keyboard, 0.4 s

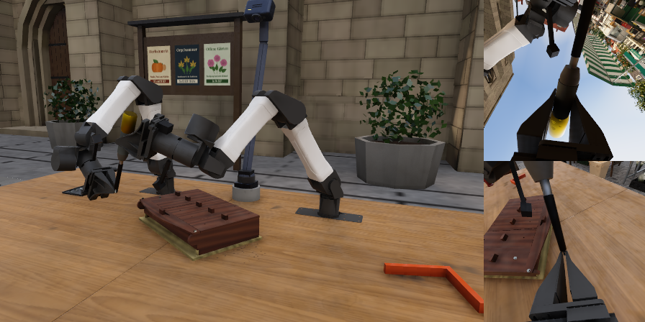R -345 258 913, 60 53 -60, -69 -3 -72, 6. L -297 120 868, -91 -37 20, -28 17 -94, 29. Camera 368, 0 19 98, 100 -1 0

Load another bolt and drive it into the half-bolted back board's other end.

R> d2 r1 w1 l1 z11 L> f1 x5
